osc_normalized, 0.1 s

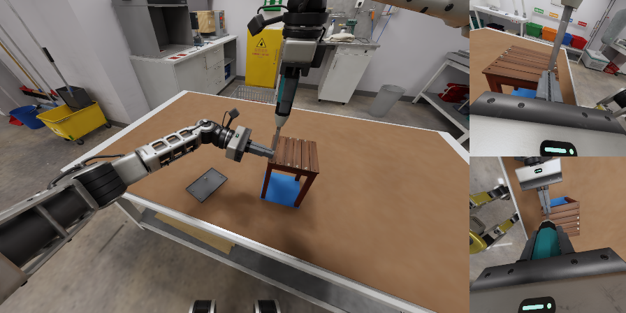R 461 -115 370, 0 0 -100, 96 -27 0, 34. L 465 -105 211, -29 -94 -17, -95 30 0, 2. Base. Head 0 44. Camera 122 0 529, 72 0 -70, 0 -100 0

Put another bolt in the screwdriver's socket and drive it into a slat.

[0.000, 0.000, -0.012, 0.000, 0.000, 0.000, 0.98, 0.000, 0.000, 0.000, 0.000, 0.000, 0.000, 0.99, 0.000, 0.000, 0.000, 0.000, 0.000]
